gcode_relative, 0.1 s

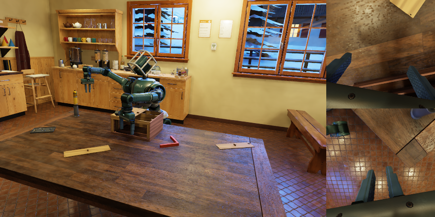R 450 -327 958, 0 0 -100, 100 -3 0, 22. L 548 534 865, 1 -1 -100, 5 -100 1, 108. Base. Camera 1211 1621 1369, -64 -72 -27, -75 65 5

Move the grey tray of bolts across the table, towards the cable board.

M100 (base) 11.0 -8.8 -1.4
